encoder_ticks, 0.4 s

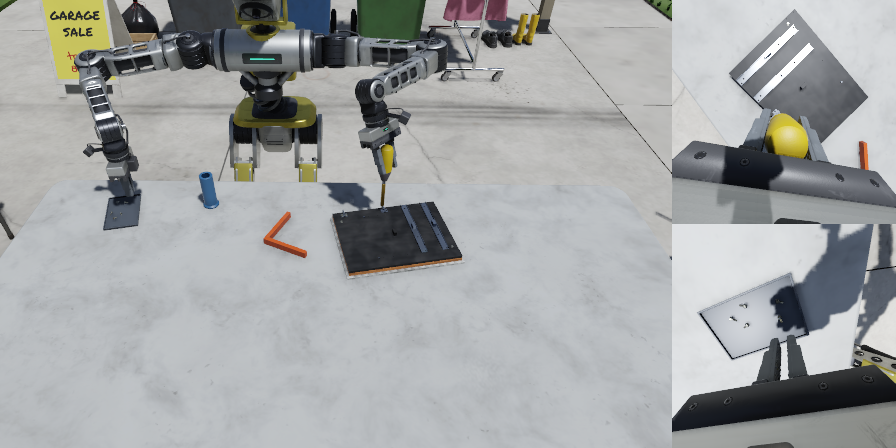R joints 68 79 -82 107 -98 78 113, 376 -392 51, -1 0 -100, -100 -10 1, 10. L joints 109 71 -105 116 -105 89 -91, 435 364 185, 26 26 -93, 70 -71 0, 37. Torso joints 353. Base. Camera 1570 228 978, -75 0 -66, -1 100 0
2825,2947,1112,3269,933,2939,3336,10,3286,2855,851,3370,852,3066,1018,37,353,0,0,2048

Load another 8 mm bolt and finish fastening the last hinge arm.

2825,2948,1112,3270,933,2939,3336,10,3275,2862,847,3375,841,3056,1020,27,353,0,0,2048
